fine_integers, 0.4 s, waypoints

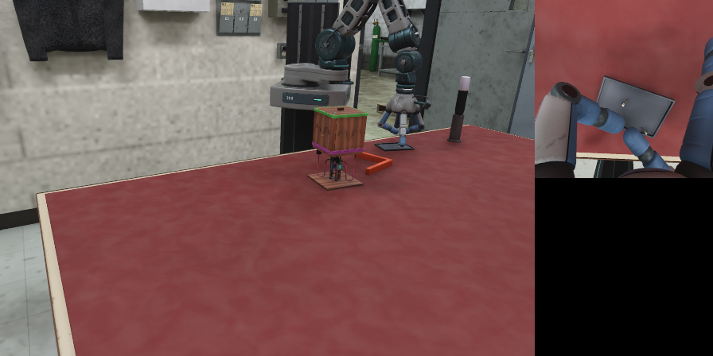R 263 403 795, -1 1 -100, 6 -100 -1, 6, tips 0 -13 127, 124 0 138, 0 12 127, -124 0 138. Base. Camera 1744 328 1169, -90 -25 -36, -27 96 2
26332,40303,79534,-31305,-877,173,612,0,-1271,12723,12391,0,13790,0,1241,12730,-12403,0,13806,0,0,0

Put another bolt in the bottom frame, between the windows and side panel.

26541,40171,78069,-31375,1304,-2,638,0,-1282,12735,12418,0,13765,0,1263,12751,-12396,0,13784,-18,0,-4
